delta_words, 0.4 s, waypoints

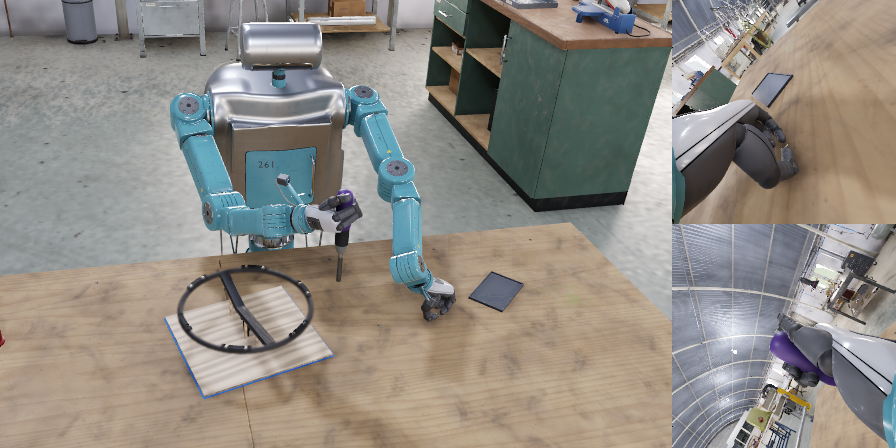R 102 689 1229, 89 -40 21, 21 -5 -98, 0, tips 67 95 78, 21 31 75, 5 28 63. L 311 1097 1369, 5 100 3, -78 5 -62, 4, tips 18 -33 106, 18 -61 108, 7 -43 74. Base. Camera 1093, 3 52 85, 100 -5 0

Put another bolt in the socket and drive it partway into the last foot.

R right 0 tipaway 0t497500502i501500491m501505494 L down 1 away 1 tipaway 0 close 4t500496498i500504499m500500497 B500500500
